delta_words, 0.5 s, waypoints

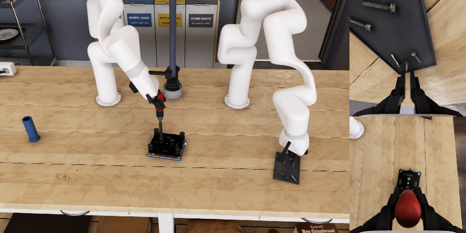R -63 692 951, 51 86 -3, -4 -1 -100, 34. L 466 888 873, 24 94 25, -71 0 70, 10. Camera 936, 0 63 78, 100 1 0

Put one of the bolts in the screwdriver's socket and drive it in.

R down 6 away 1 tipaway 0 close 34 L right 0 open 1
